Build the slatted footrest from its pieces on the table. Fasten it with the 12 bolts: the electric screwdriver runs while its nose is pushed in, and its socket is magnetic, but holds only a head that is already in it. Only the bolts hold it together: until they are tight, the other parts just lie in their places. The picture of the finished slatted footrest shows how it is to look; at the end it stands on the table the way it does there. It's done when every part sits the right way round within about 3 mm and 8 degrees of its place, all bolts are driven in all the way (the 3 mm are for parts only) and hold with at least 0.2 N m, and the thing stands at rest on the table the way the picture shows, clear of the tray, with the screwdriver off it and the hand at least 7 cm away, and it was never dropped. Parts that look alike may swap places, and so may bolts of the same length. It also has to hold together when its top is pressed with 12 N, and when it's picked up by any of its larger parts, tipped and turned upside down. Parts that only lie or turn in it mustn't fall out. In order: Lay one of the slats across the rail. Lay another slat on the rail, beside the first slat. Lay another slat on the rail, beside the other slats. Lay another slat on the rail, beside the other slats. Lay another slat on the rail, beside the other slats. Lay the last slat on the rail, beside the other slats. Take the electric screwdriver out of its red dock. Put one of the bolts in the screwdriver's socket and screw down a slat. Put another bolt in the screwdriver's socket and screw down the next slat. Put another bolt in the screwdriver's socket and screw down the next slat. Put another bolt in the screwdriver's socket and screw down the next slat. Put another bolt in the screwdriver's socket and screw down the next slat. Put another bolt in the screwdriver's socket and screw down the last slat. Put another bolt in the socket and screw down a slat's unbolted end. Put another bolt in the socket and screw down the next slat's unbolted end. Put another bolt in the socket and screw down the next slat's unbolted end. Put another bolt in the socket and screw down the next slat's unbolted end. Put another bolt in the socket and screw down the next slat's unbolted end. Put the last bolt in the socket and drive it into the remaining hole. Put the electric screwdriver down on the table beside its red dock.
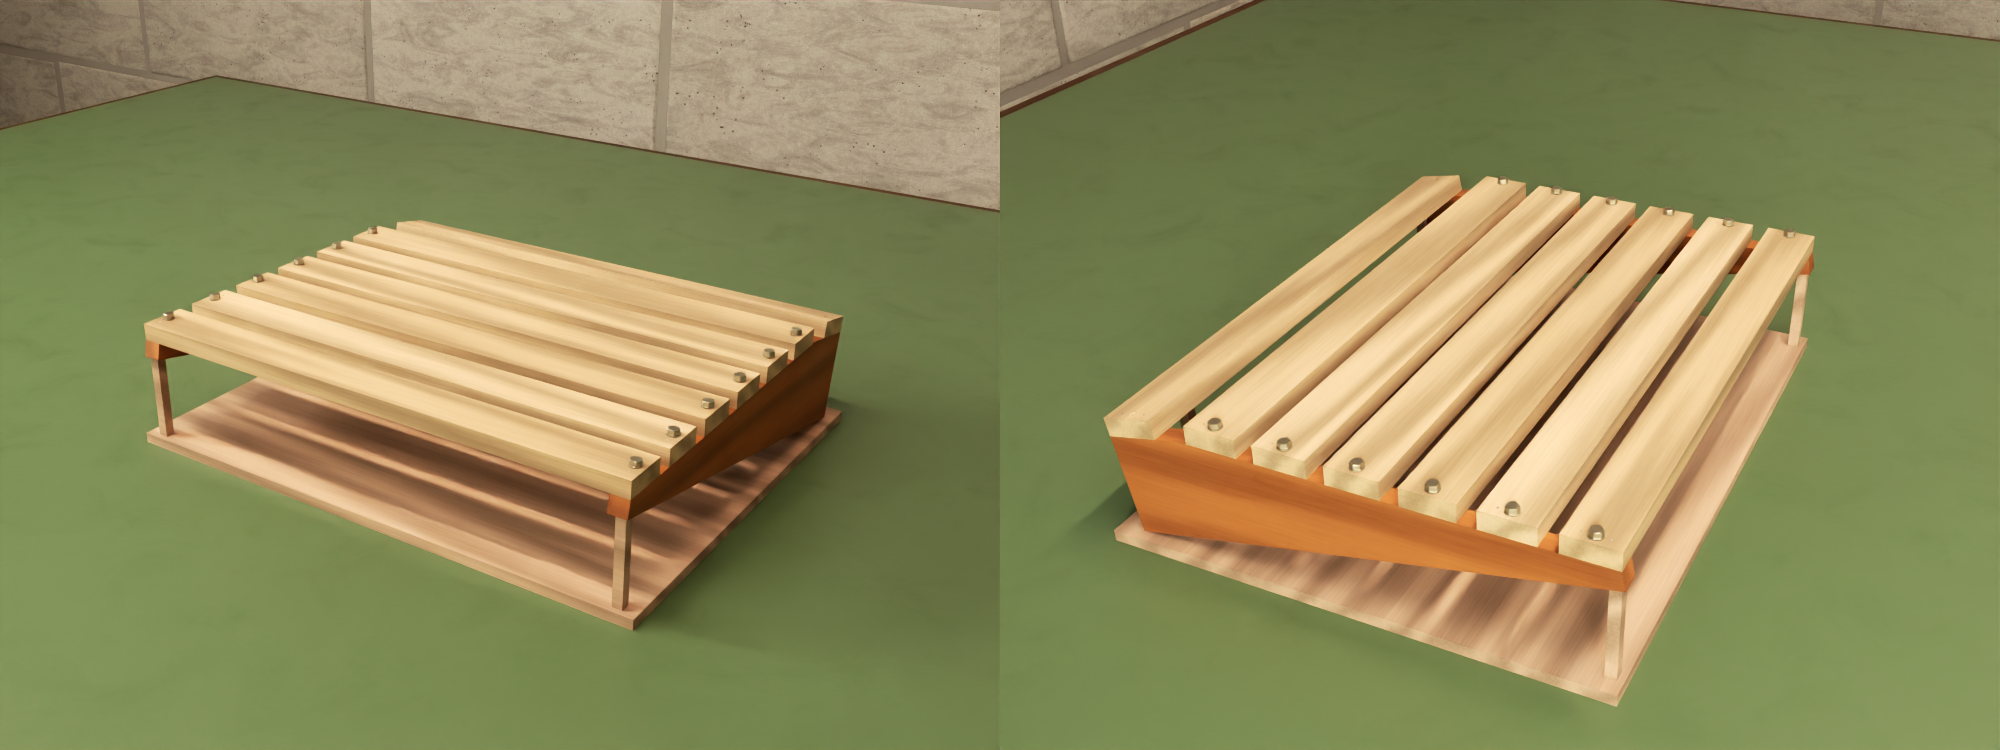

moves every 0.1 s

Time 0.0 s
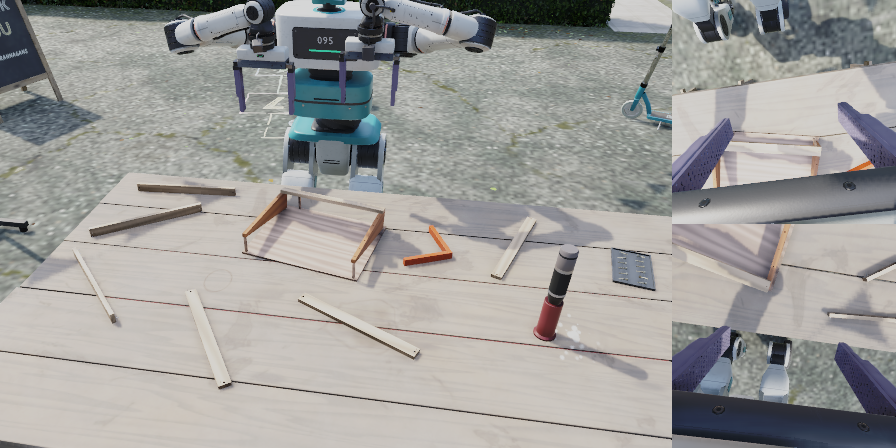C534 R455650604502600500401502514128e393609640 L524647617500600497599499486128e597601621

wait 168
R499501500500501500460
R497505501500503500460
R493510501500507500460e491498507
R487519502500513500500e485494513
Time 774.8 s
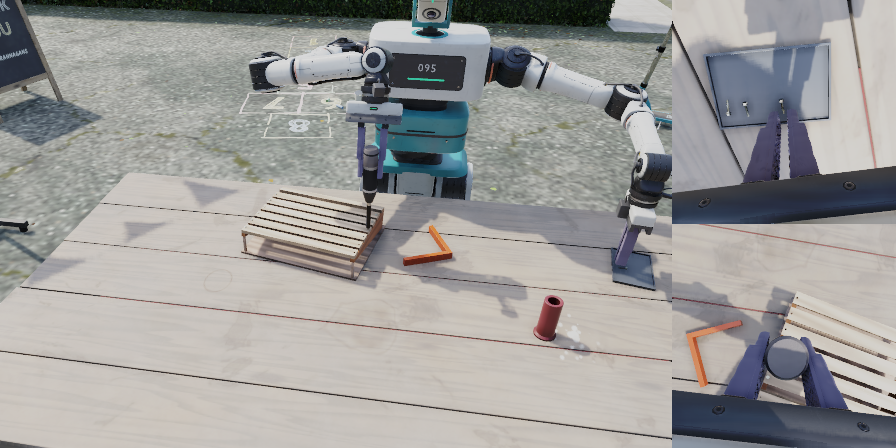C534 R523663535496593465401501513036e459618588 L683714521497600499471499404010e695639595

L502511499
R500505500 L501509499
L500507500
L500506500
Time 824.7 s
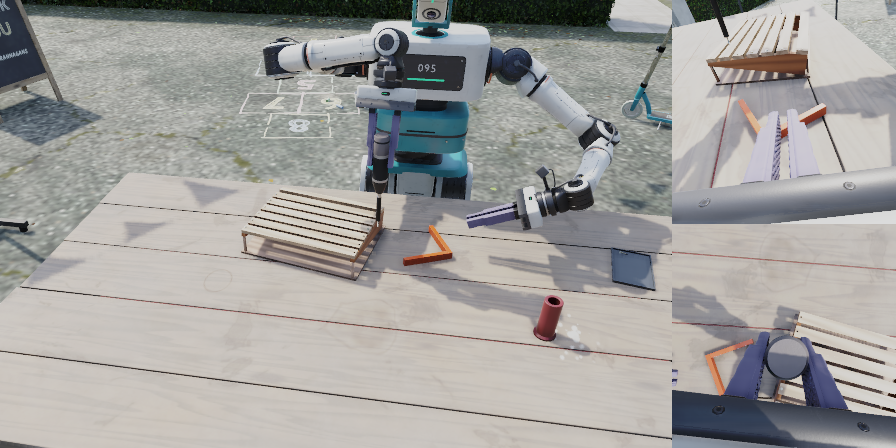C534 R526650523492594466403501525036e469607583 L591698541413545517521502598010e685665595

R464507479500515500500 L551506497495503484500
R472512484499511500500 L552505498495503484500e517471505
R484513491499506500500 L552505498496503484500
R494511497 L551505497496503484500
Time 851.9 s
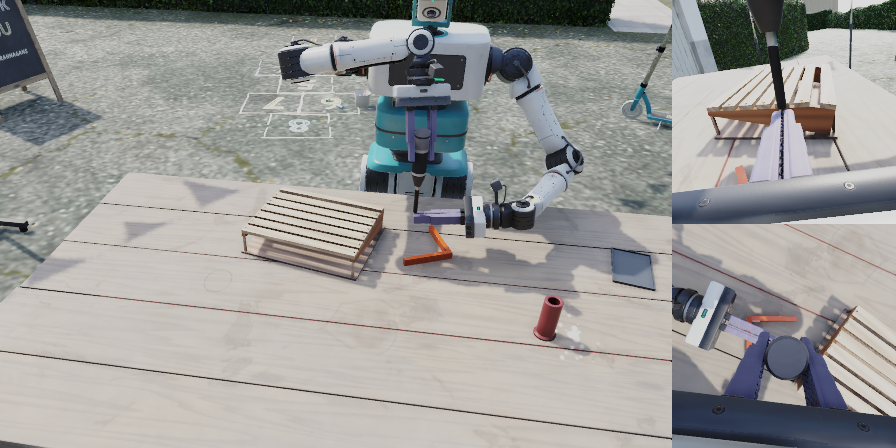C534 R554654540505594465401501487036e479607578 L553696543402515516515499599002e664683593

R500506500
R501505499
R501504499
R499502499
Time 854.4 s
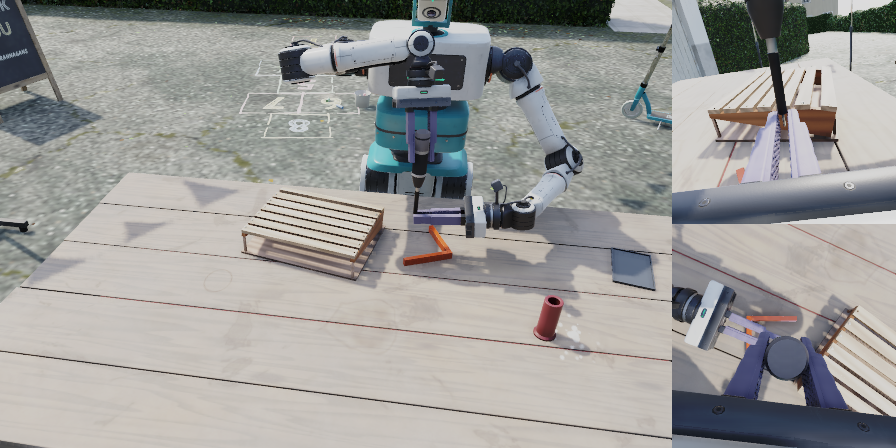C534 R554655540505594466401501487036e479608578 L553696543402513515515499599011e664683594

hold
R500496500 L503500500
R500491500 L507500499
R496486498499501500500 L516498498
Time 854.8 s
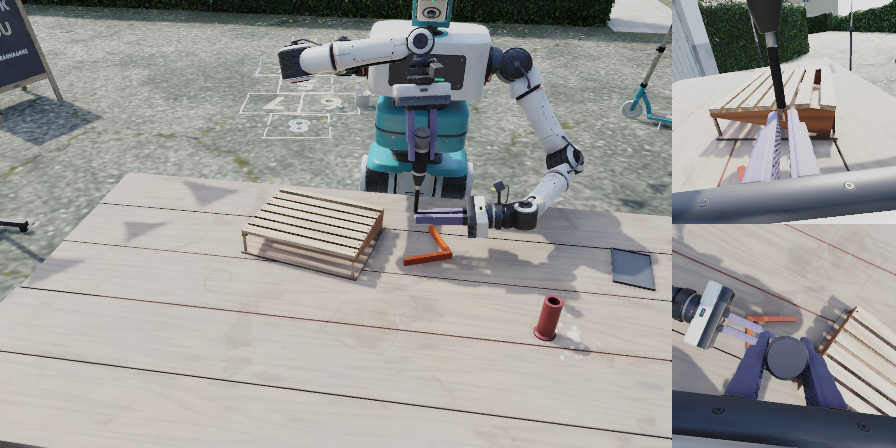C534 R554652540506594466401501487036e479607578 L555696543402513515515499599010e665683594

R491481494499503500500 L526496497
R482484486500507500500 L532493496
R471494478500511500500 L533490495
R464502473500513500500 L528490495
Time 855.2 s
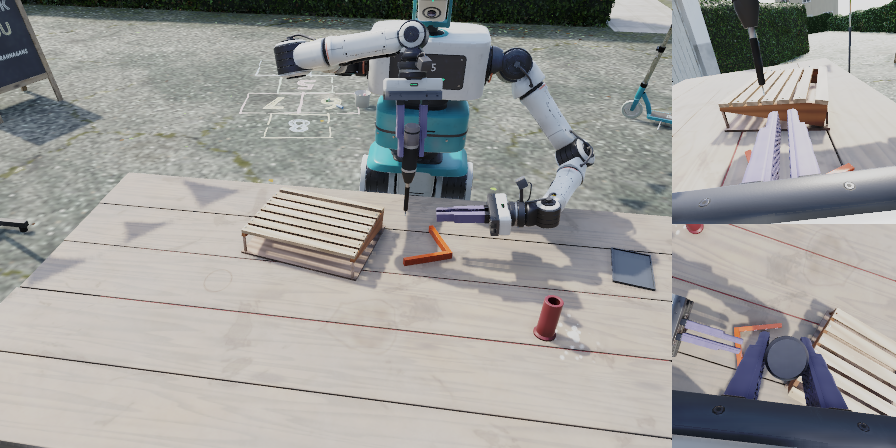C534 R545648532501594465400501500036e476605580 L569692541402514515515499599010e672679596

R461503472499514500500 L519493496
R461502472499514500500 L510497498
R461502472500514500500 L504498500
R461501472500514500500
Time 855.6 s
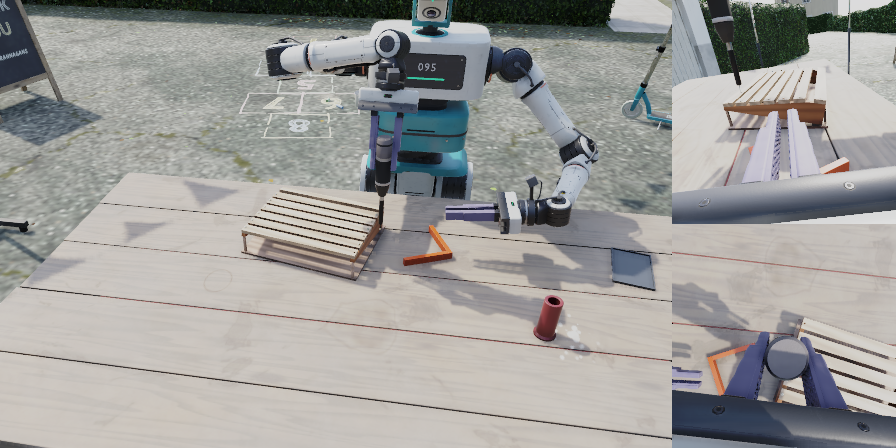C534 R529650521495594466402502518036e470607582 L573691540402513515515499599010e674677597

R461501472499514501500
R466505475499513501500
R474511481499510500500
R484514488500506500500
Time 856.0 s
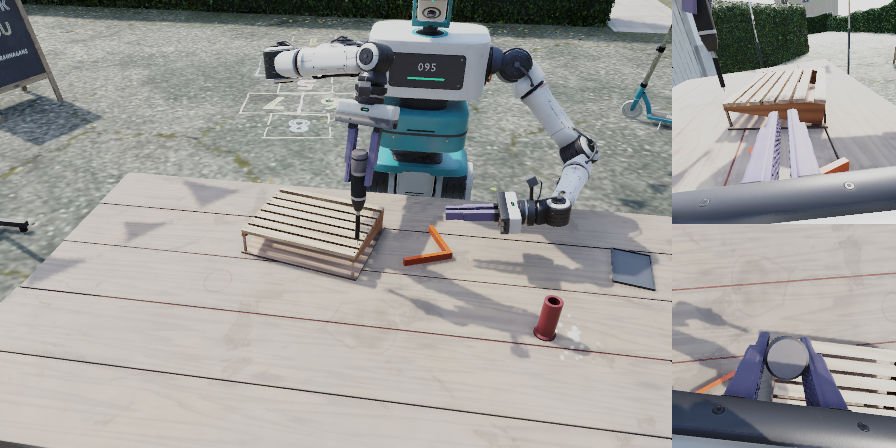C534 R513654510488594467407501537036e469609582 L573691540402513515515499599010e674677597

R493512495500503500500 L500500500
R499507499
hold
hold
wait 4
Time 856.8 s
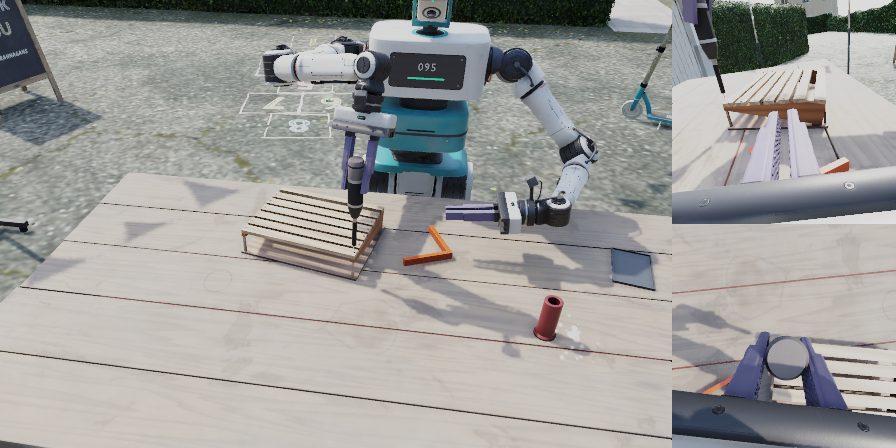C534 R513657509488594467408501539036e468611582 L573691540402513515515499599010e674677597

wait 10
R500500501
R500501502
R500502502
R500502503
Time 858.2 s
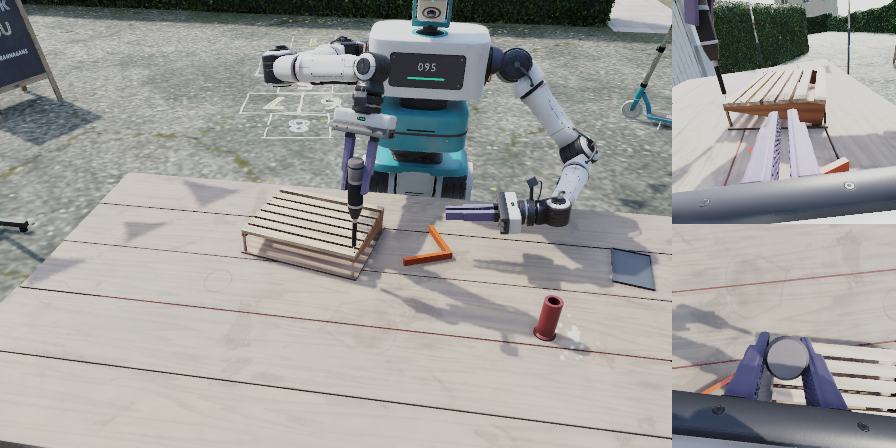C534 R513658509488594467408501539036e468611583 L573691540402513515515499599010e674677597

R501503502
R500502500
R501501500
hold
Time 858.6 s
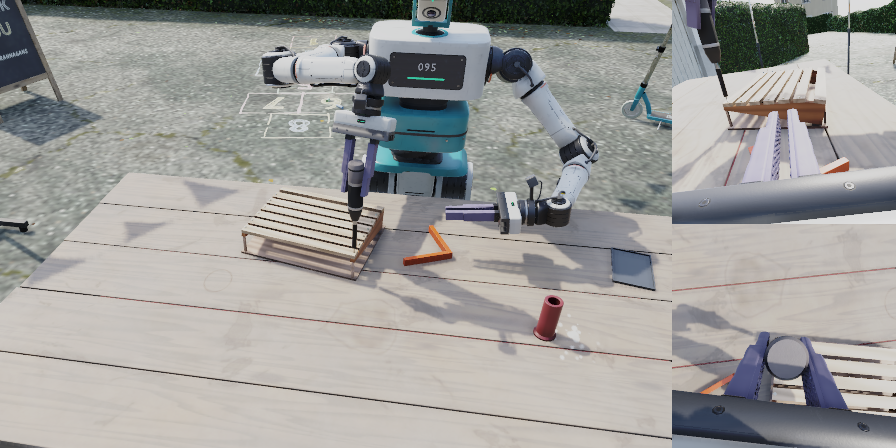C534 R513659510488594467408501539036e467612583 L573691540402513515515499599010e674677597

R501499501
R499499501
R499499500
R501499499
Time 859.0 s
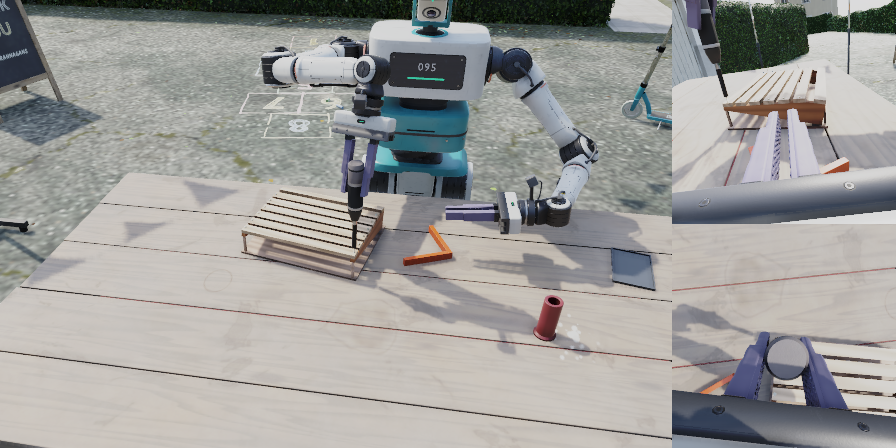C534 R513659510488594467408502539036e467612583 L573691540402513515515499599010e674677597

R502499500
R500499502
hold
R500499499
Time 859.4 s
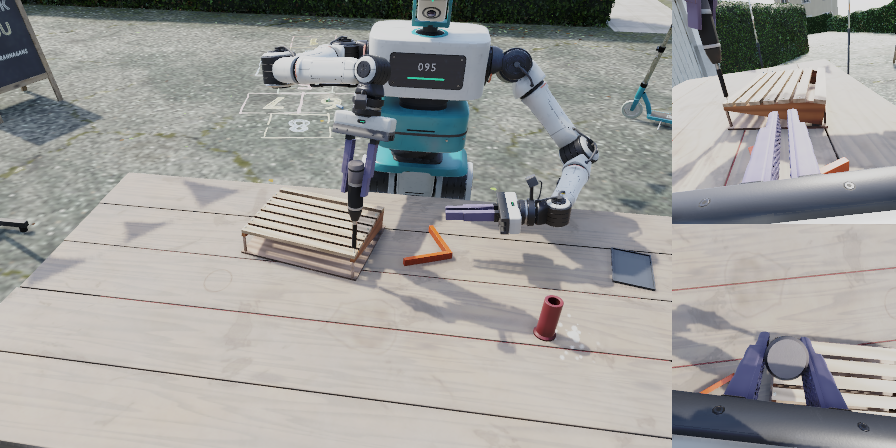C534 R513660510488594467408501539036e467612583 L573691540402513515515499599010e674677597

hold
R501499502
R500499503
R499499501
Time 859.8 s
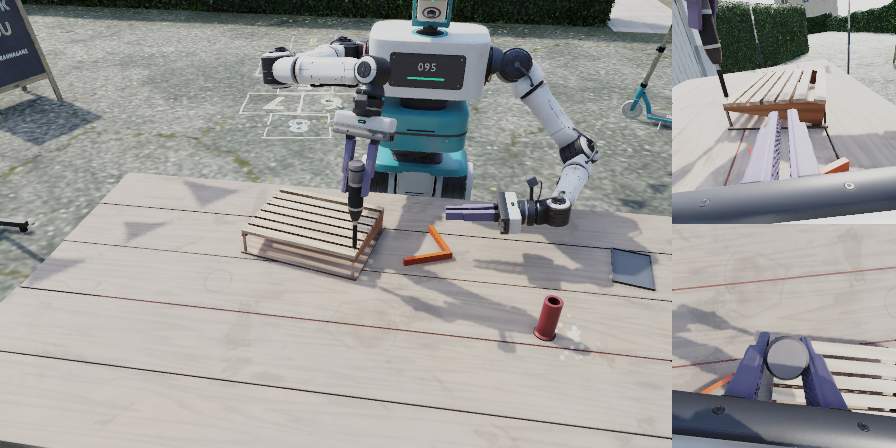C534 R513660510488594467408501539036e467612583 L573691540402513515515499599010e674677597

R500501499
R500502499
R500503500
R500503500
